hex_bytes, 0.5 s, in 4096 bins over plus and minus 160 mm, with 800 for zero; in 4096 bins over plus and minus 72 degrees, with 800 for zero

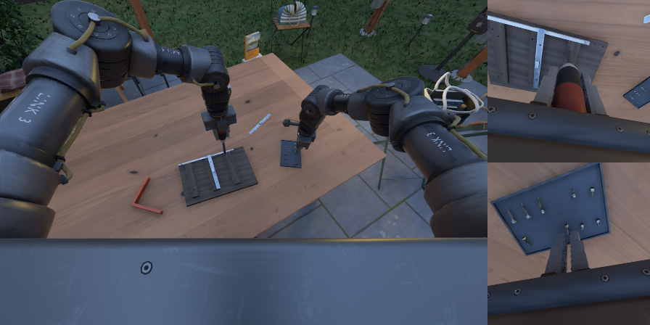R 252 717 491, 0 100 0, 20 0 98, 7. L -84 577 455, 0 100 0, 94 0 34, 32. Base. Head 0 60. Camera 753, 0 87 50, 100 0 0

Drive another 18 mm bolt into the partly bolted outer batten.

7E57FC9087FE7F3810EBC8158008A4800800800E7C800800800800800
